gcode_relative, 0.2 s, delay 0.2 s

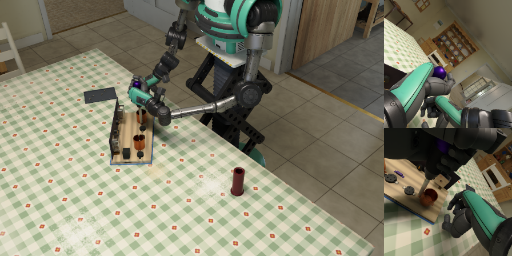R 375 -59 65, 0 -1 -100, 86 -50 1, 4, tips 18 33 107, 18 61 108, 6 43 74, -10 41 66, -21 39 60. L 414 -40 209, -51 -86 11, -86 49 -13, 0, tips 35 -64 103, 20 -37 69, 6 -36 69, -9 -31 65, -21 -30 63. Base. Camera 989 1219 1069, -43 -64 -63, -83 56 -1

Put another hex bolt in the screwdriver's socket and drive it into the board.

T1 G91 G1 X0.0 Y0.0 Z0.0 A0.0 B0.0 C0.0 S4.0
T2 G91 G1 X-1.6 Y-1.4 Z-0.1
